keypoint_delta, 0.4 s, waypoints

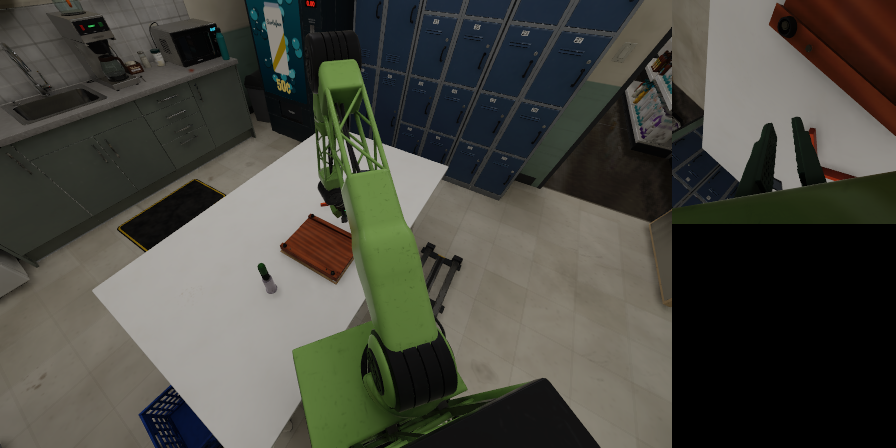R 85 871 776, 44 88 19, -84 48 -25, 21. Base. Head -19 50. Camera 964, 0 77 64, 100 0 0

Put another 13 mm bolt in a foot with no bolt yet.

R533517626525476509525478545 B500500500 E501500
